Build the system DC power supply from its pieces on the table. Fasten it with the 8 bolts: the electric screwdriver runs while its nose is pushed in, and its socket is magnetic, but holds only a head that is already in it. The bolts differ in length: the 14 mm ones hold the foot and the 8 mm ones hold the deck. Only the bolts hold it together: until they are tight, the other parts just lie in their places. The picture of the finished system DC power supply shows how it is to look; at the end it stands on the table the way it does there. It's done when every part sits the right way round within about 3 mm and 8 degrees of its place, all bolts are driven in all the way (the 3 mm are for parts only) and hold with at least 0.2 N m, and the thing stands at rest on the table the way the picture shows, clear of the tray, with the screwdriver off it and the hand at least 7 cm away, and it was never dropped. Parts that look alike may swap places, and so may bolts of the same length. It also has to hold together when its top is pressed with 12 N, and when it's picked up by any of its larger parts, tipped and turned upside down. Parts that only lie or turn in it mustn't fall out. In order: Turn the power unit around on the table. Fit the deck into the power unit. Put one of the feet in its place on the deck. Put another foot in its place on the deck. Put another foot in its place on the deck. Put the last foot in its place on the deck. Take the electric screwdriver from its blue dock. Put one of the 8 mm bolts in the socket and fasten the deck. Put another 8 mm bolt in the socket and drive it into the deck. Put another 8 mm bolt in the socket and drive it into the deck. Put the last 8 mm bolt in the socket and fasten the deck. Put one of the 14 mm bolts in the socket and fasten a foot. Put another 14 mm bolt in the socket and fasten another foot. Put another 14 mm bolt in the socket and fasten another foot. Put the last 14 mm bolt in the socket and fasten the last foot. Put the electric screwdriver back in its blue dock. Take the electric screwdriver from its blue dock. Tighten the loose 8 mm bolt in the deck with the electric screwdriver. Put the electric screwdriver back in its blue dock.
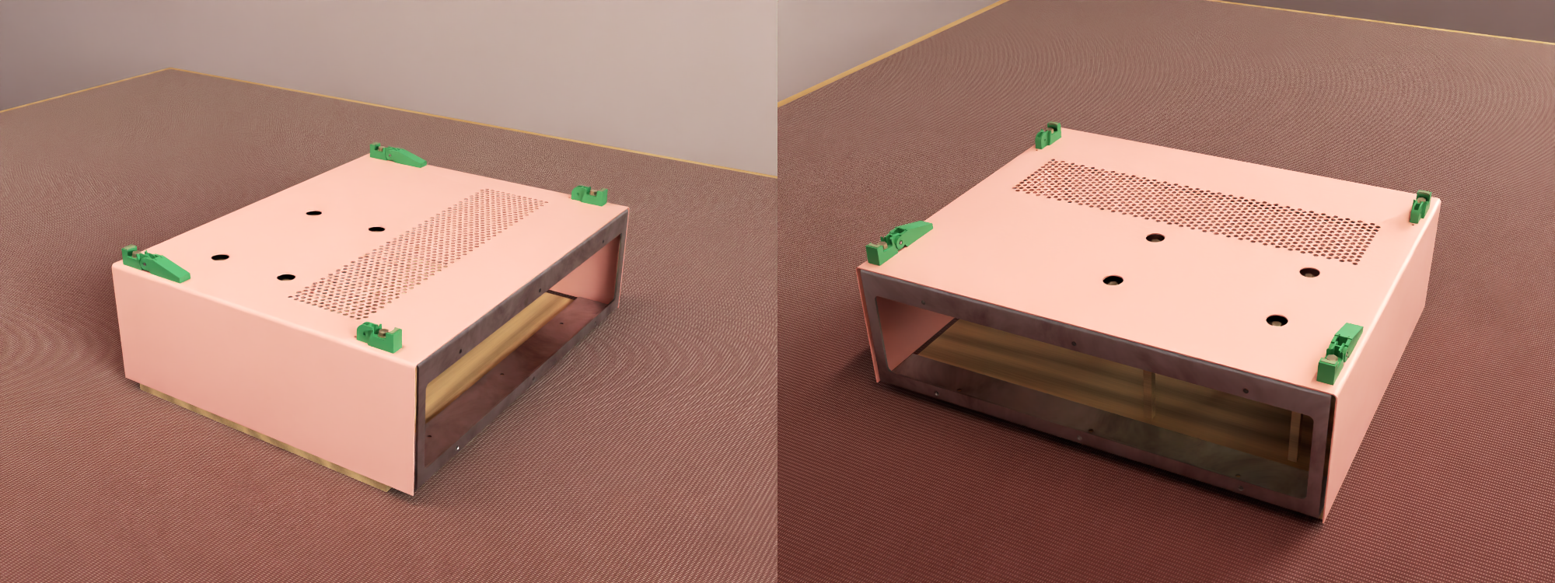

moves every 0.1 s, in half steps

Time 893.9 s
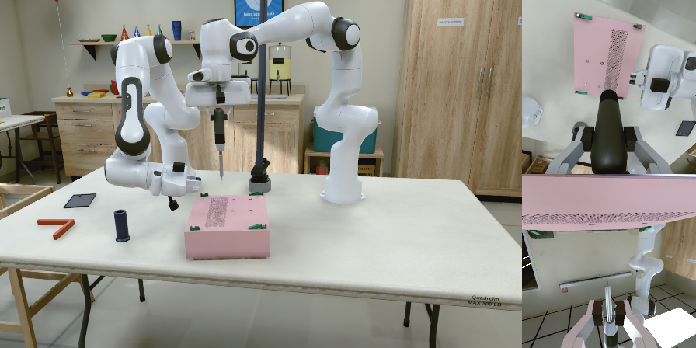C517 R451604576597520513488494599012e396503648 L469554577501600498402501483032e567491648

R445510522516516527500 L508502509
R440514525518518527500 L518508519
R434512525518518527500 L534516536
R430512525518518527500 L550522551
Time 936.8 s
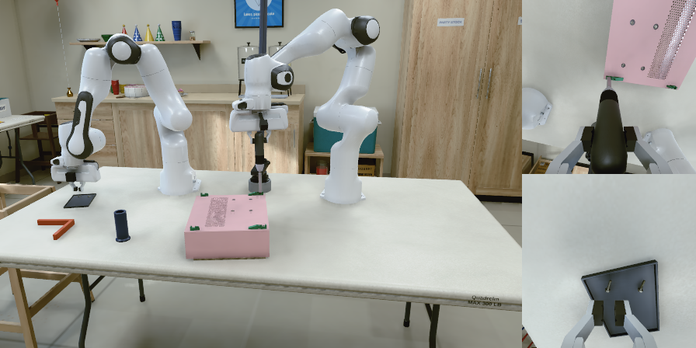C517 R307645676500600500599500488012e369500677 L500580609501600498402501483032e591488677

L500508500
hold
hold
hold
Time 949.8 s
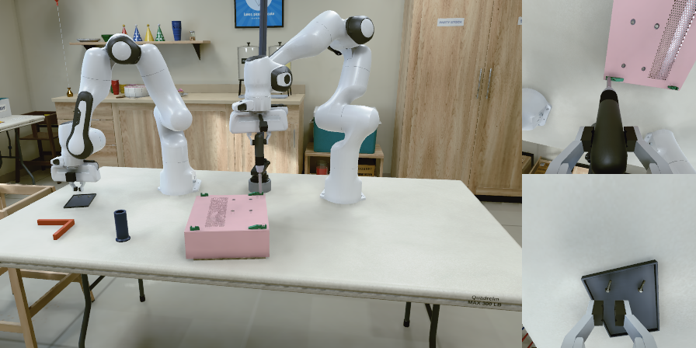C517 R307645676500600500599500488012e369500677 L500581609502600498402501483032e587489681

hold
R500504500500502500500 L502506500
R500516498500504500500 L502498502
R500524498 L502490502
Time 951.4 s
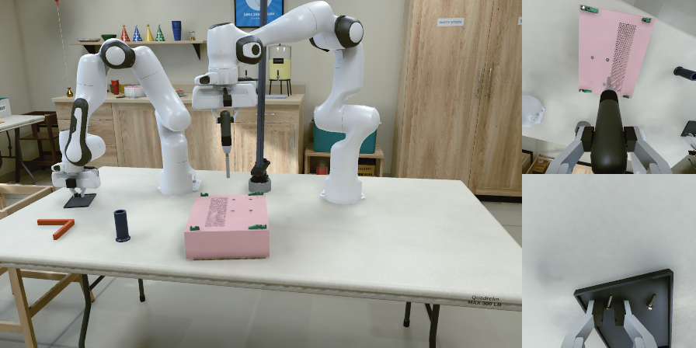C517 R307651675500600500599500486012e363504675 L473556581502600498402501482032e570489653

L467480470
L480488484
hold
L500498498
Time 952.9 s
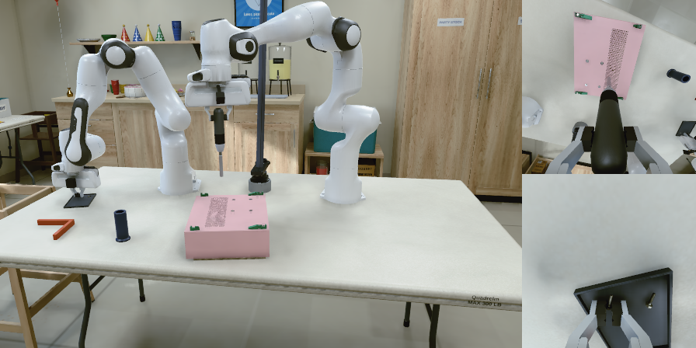C517 R307651675500600500599500486006e363504675 L469554578501600497402501483032e567491647

R501492494500500500497
R501500494
R501504496500500500505
R502504498
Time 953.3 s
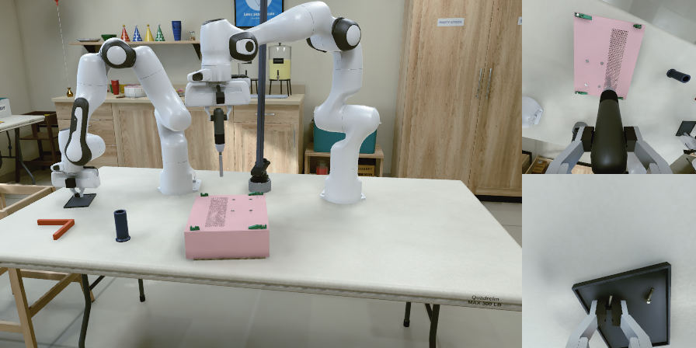C517 R307651674500600500599500486006e364504675 L469554578501600497402501483032e567491647

R500502500500500500514
R500502500500500500507
hold
hold
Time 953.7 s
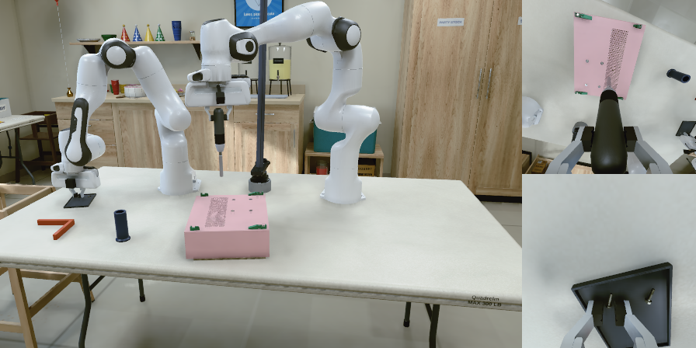C517 R307651674500600500599500486013e363504675 L469554578501600497402501483032e567491647

hold
hold
R500496500
R498490500
R498488500500504500503
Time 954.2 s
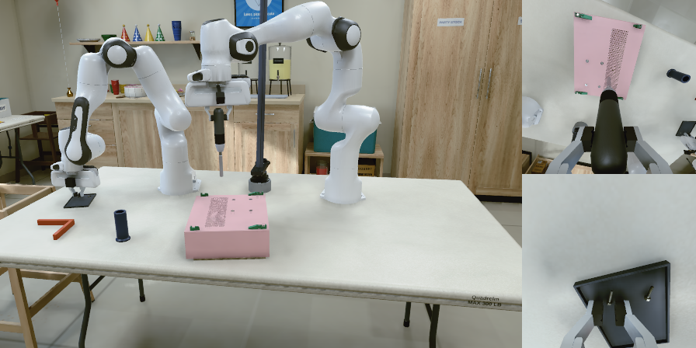C517 R307650674500600500599500486013e364504675 L469554578501600497402501483032e567491647

R503490503500510500500
R505494505500516500500
R504494509500522500495
R502494510500524500500
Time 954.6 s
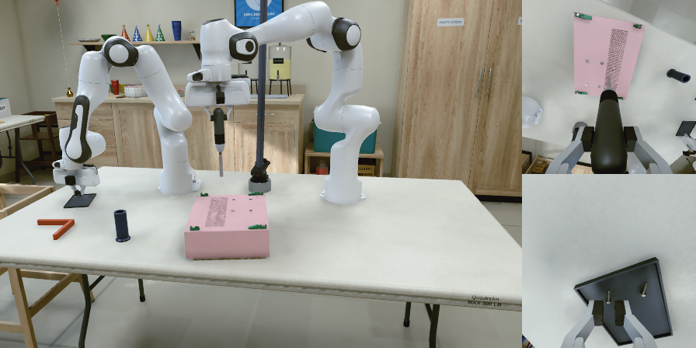C517 R308648675500600500596500472011e366502675 L469554578501600497402501483032e567491647

R502494508500522500500
R503496505500516500500
R503496505500512500500
hold
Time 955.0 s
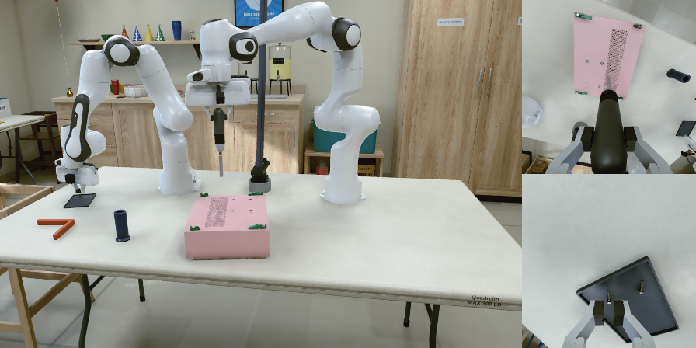C517 R308647676500600500592500462011e367502675 L469554578501600497402501483032e567491647

R500500500500502500500
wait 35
R500500500500500500503
R500504502500498500500
R500508502500496500500
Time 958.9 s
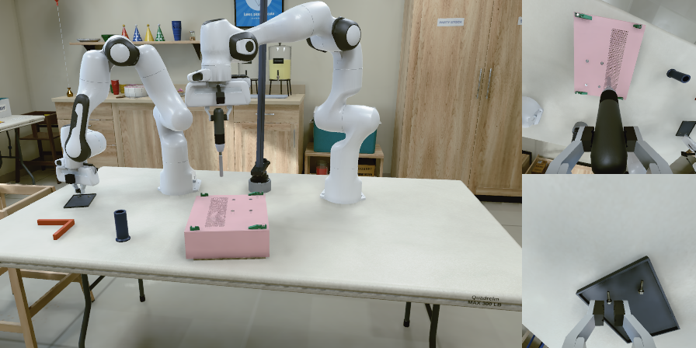C517 R308647676500600500592500462013e367502675 L469554578501600497402501483032e567491647

R500514502500496500496
R500516500
R500512500
R500506500
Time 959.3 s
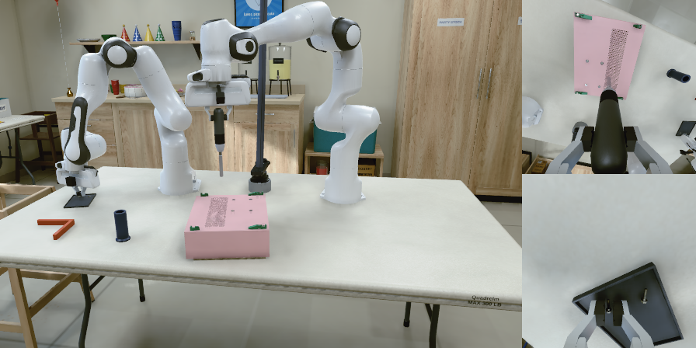C517 R308650676500600500593500463008e364504674 L469554578501600497402501483032e567491647

R500504502
R500504502
R500504500
hold
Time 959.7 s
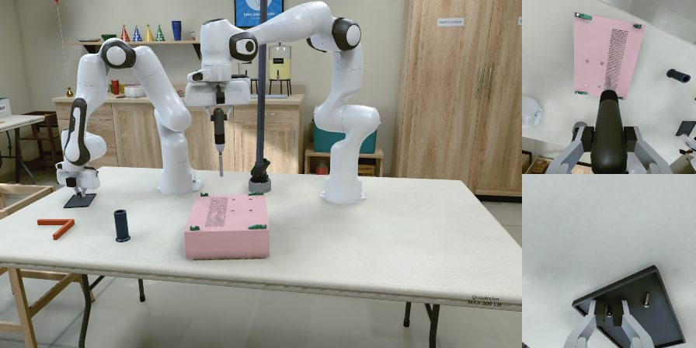C517 R308651677500600500593500463008e363504674 L469554578501600497402501483032e567491647

hold
R500502500
hold
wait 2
R500500500500500500492
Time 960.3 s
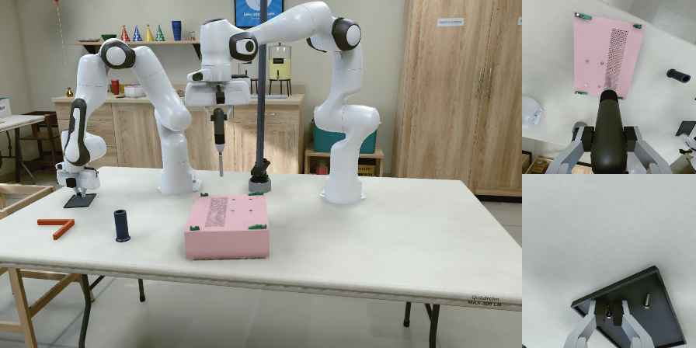C517 R308651677500600500593500463008e363504674 L469554578501600497402501483032e567491647

hold
hold
hold
hold
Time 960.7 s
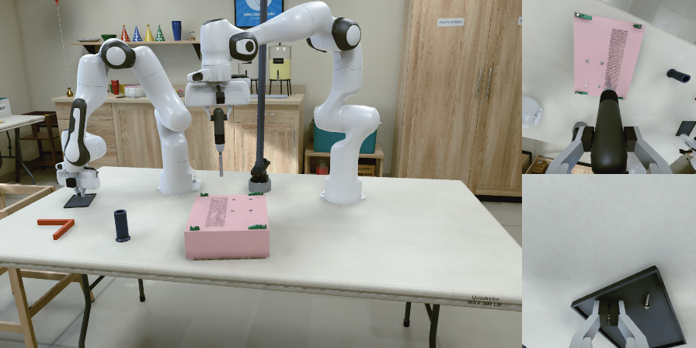C517 R308651677500600500593500463001e363504674 L469554578501600497402501483032e567491647

hold
hold
hold
hold
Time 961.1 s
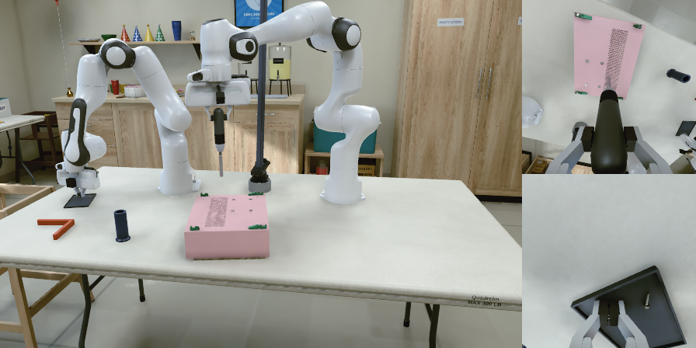C517 R308651677500600500593500463001e363504674 L469554578501600497402501483032e567491647

hold
hold
hold
hold
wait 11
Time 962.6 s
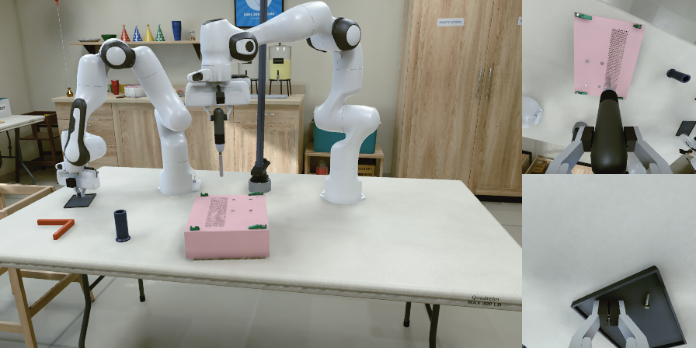C517 R308651677500600500593500463002e363504674 L469554578501600497402501483032e567491647

R500496500
R500484500
R503472493500498498500
R510464481497490495500
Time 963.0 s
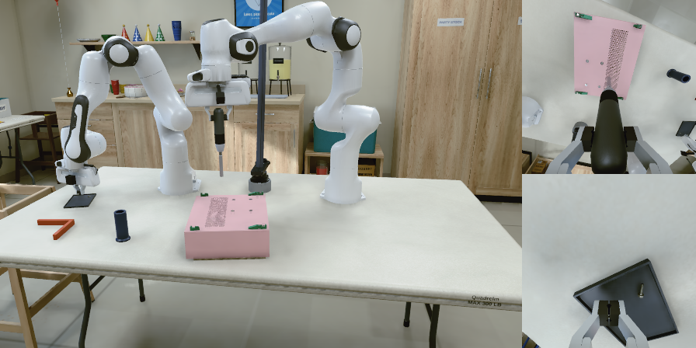C517 R309647676501600499594499465002e366502675 L469554577501600498402501483032e567491647

R523462466494482489500
R536464447493476485500
R545468435490472484500
R551468426488470482500
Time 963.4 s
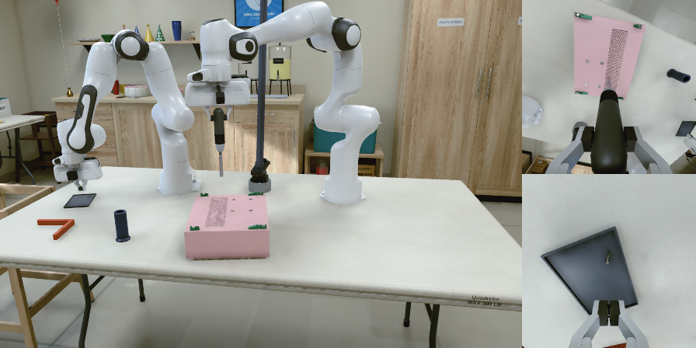C517 R317640664511599494598488483002e376496677 L469554578501600498402501483032e567491647

R555468423486472481500
R558470420486472483500
R560472419486472483500
R562472419486474483500
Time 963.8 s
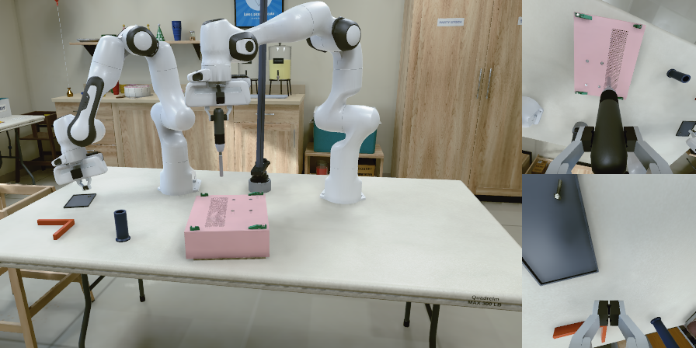C517 R328634649524596489597476503002e383493679 L469554578501600497402501483032e567491647

R564472419486476485500
R569472422486476485500
R572472427486476485500
R575474431487478486500
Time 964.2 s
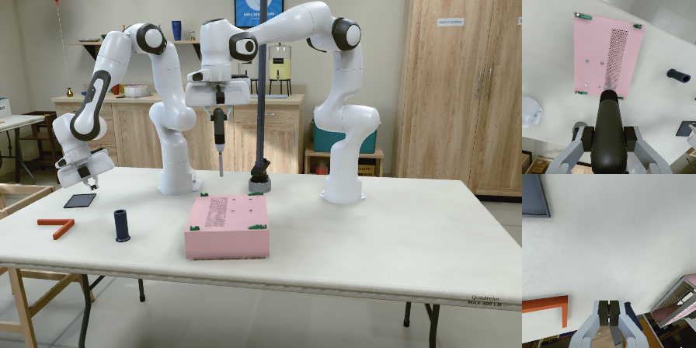C517 R345628631538591486591466526002e389491679 L469554578501600497402501483032e567491647

R577476432487478486500
R582478433486478485500
R583476437484480485500
R583476441485480487500
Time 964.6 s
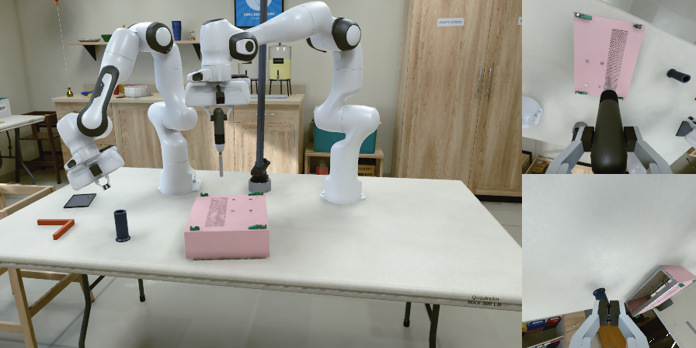C517 R363622617549586484581461543002e395490679 L469554578501600497402501483032e567491647

R584478443486480485500
R587478447486480485500
R589478448484480485500
R591478450483478485500
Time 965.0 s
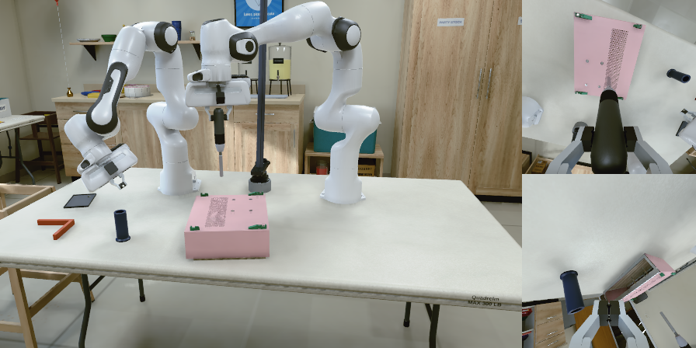C517 R382618606560578484569459559002e399489678 L469554578501600497402501483032e567491647

R592478452484478483500
R593476455484478483500
R596476461482478481500
R596478463481478479500
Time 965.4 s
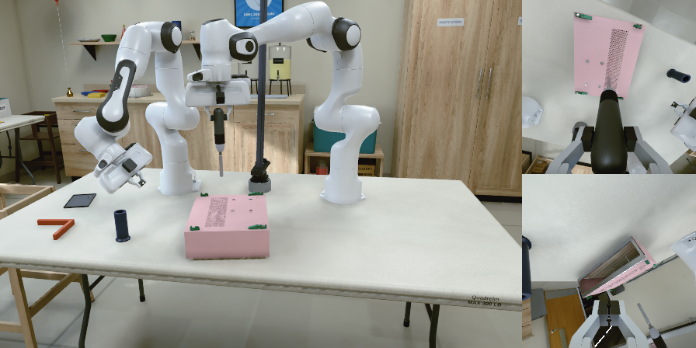C517 R402613597572568487552460575002e401490676 L469554578501600497402501483032e567491647

R595480465481478479500
R593480468479476480500
R589480467479476478500
R587482465481478478500
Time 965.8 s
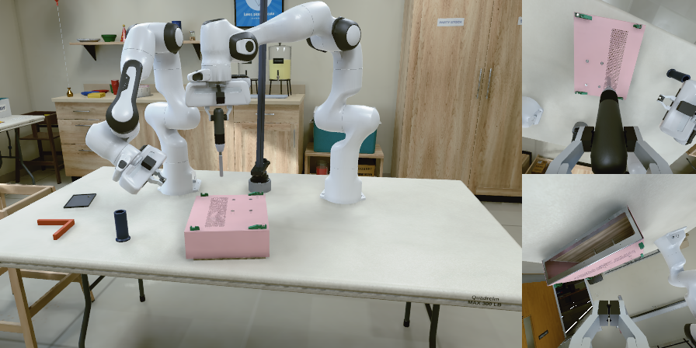C517 R422608590583555492532465588002e402491672 L469554578501600497402501483032e567491647

R581482466481478478500
R578486471479478478500
R572490472478480476500
R568492475480480476500
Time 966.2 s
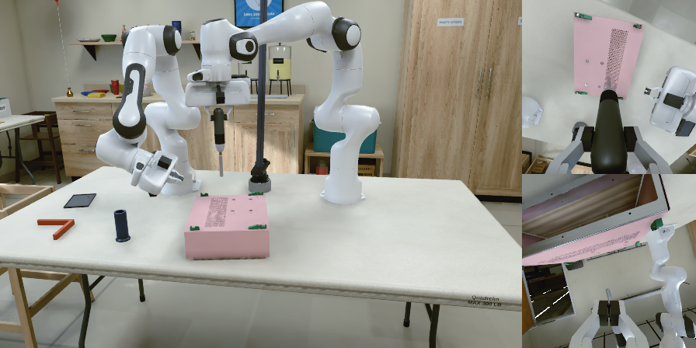C517 R438605584591540500511476596002e402494664 L469554578501600497402501483032e567491647

R564494474480480476500e481524451
R562496476480480476500
R559500477482482475500
R554504476482482473500
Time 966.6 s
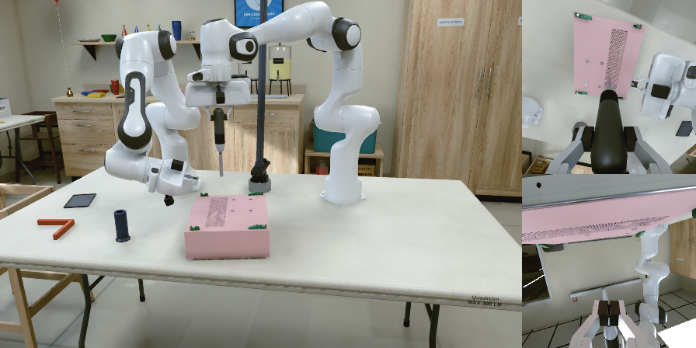C517 R451605579596525510493489599002e398499653 L469554578501600497402501483032e567491647

R550506477482484475500
R546508484486488481500
R543508491491492488500
R543506499
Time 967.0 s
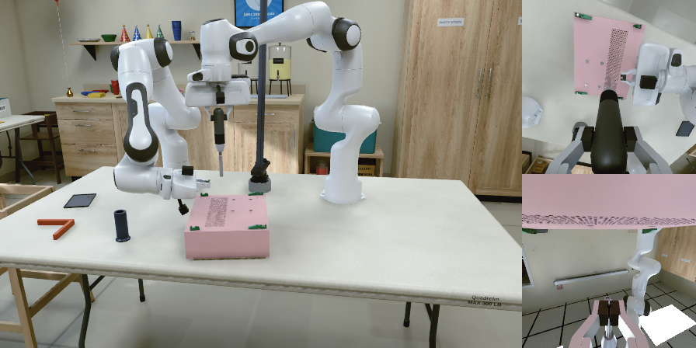C517 R461606576598513517483500599002e396507643 L469554578501600497402501483032e567491647

R542500505
R536498507
R526496505500500500500
hold
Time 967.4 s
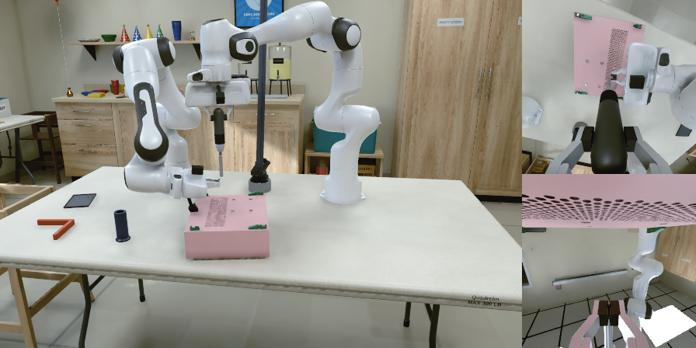C517 R468606577598513517483500599002e399507643 L469554577501600497402501483032e567491647

hold
hold
R500500500
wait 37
R504498499
R512494499
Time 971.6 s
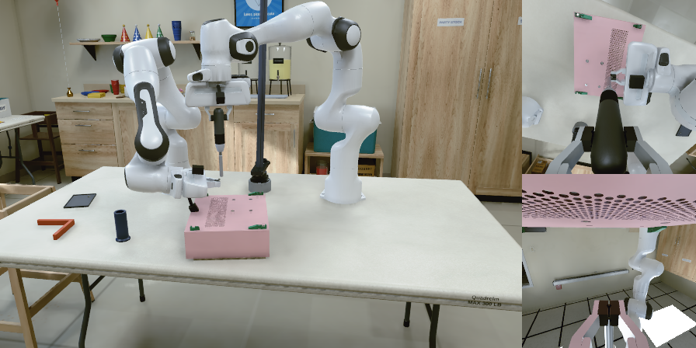C517 R468605577598513517483500599002e399506643 L469554578501600497402501483032e567491647

R513490501
R506486501
R502484500
R500484500
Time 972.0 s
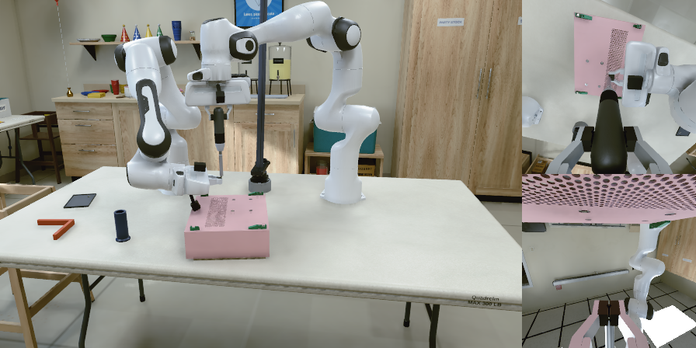C517 R470603577598514517483500599002e400505644 L469554578501600498402501483032e567491647

R500484500
R500484500
R502484500
R502486500
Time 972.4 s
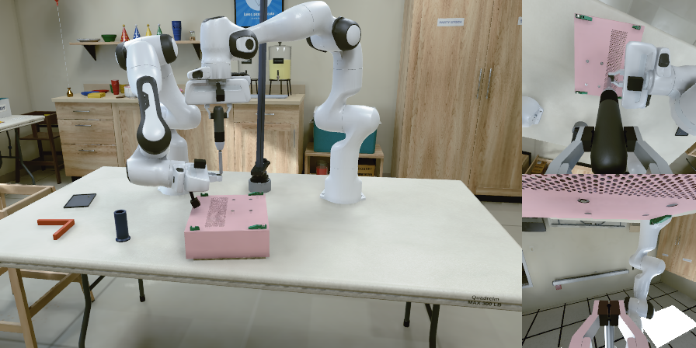C517 R470601577598514517483500599002e401504646 L469553577501600497402500482032e567491647

hold
R500496500
R500502500
R500506500
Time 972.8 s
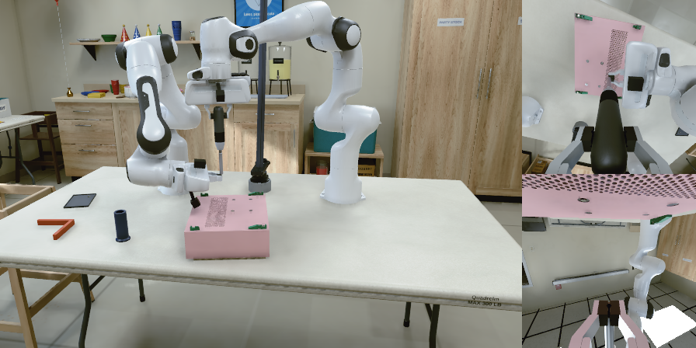C517 R470601577598514516483500599002e400504646 L469553577501600497402501482032e567491647

R500508500
R500508500
R500506502
hold
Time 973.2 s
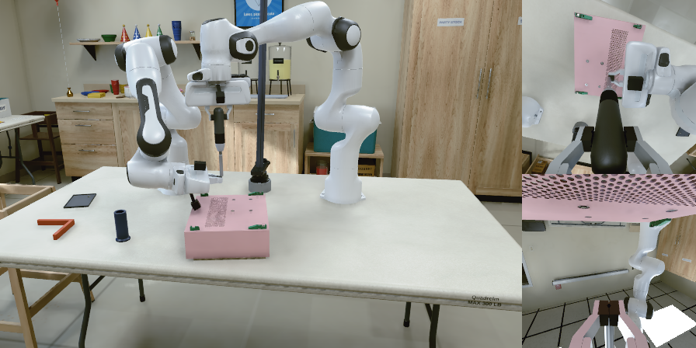C517 R470602578598513517483500599001e400505645 L469554578501600497402501483032e567491647

hold
hold
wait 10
R500500500500500500514
R500500500500500500511
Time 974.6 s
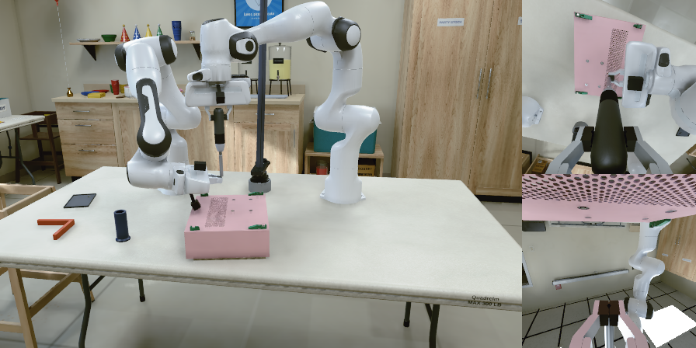C517 R470603578598513517483500599001e400505645 L469554578501600498402501483032e567491647

hold
hold
hold
R491500498
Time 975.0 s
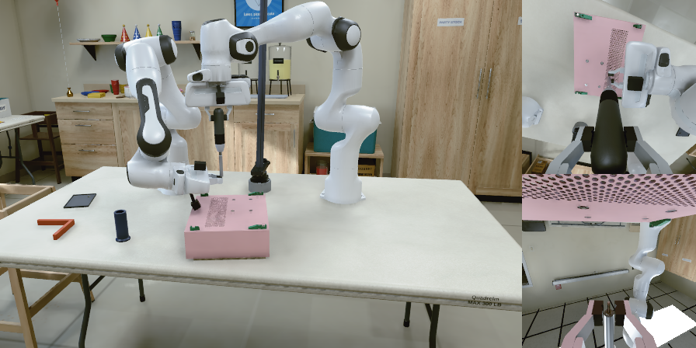C517 R470602578598513517483500599012e400505645 L469554578501600498402501483032e567491647

R481502496
R459504492
R443504490
R435502492503502503500
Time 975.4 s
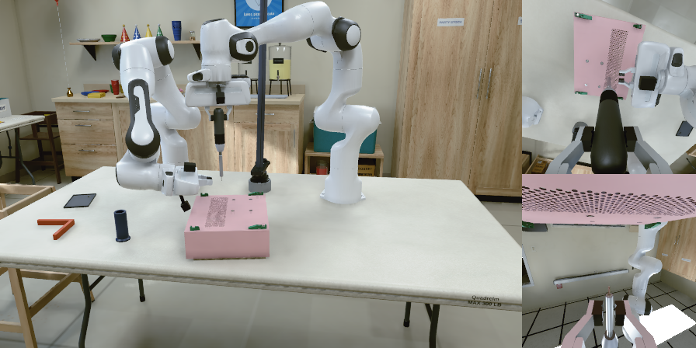C517 R460603576598514516484500599012e397505645 L469554578501600497402501483032e567491647

R440502499506504509500
R445504510510510516500
R449508519515514521500
R450510525518516527500
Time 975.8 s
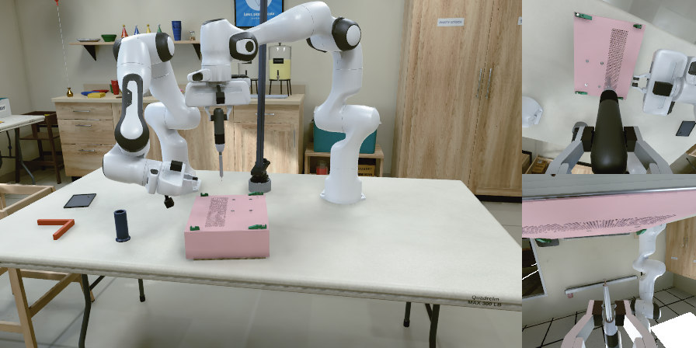C517 R450604578597523511491491599012e397501650 L469554578501600498402501483032e567491647

R449512527518518529500
R447512528518518527500
R443514529518518527500
R439514530518518527500
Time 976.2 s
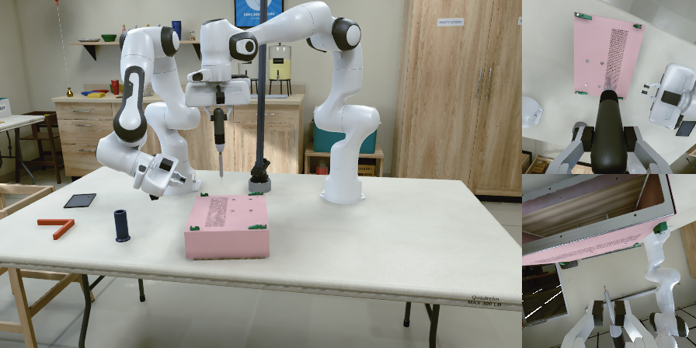C517 R436607585590543501510475596012e400495660 L469554578501600498402501483032e567491647

R433514531518520527500
R427516532518520527500 L499500494
R423514533518520525500 L495504485
R420516536520522524500 L487510470
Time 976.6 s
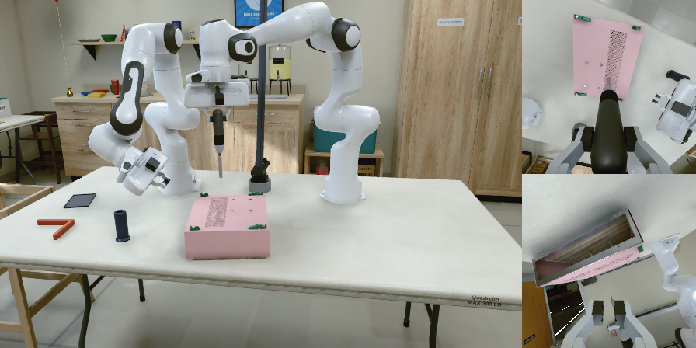C517 R420610592580559495531466589012e402491670 L468555575501600497402501483032e567491646

R416520537520522524500 L480514455
R414522537518522525500 L474522438
R410522538517522523500 L468528427
R407522543517522523500 L467530421
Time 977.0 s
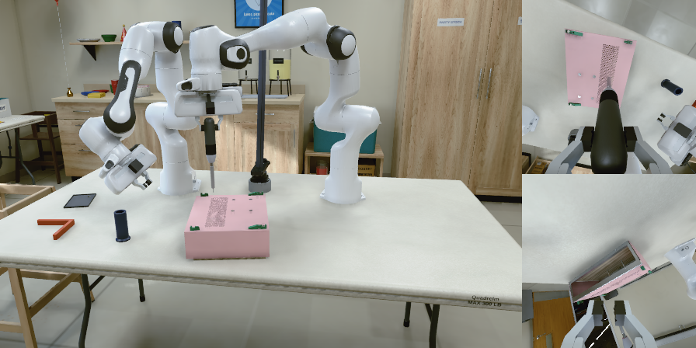C517 R401615600568573491552462577012e402489676 L462560561502600498402501483032e560497634

R406522547517522523500 L465530422
R407522551517522521500 L464530420
R409520550516520519500 L462532420
R411520552514520519500 L466528426
